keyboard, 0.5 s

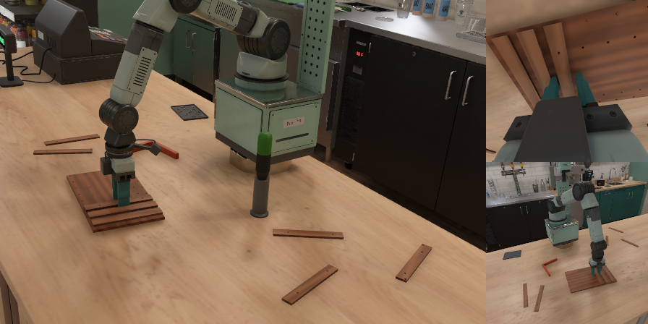R -269 709 1305, 0 100 0, -44 0 90, 37. Camera 736, 2 41 91, 100 -6 0

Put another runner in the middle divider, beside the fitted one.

> r8 x9
